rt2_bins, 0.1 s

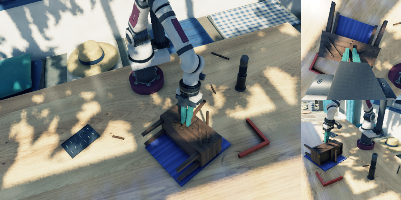R 404 72 154, 12 -17 -98, -82 -58 0, 10. Camera 971 -83 947, -67 5 -74, 24 96 -14

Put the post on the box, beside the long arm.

0 128 127 125 127 127 120 254
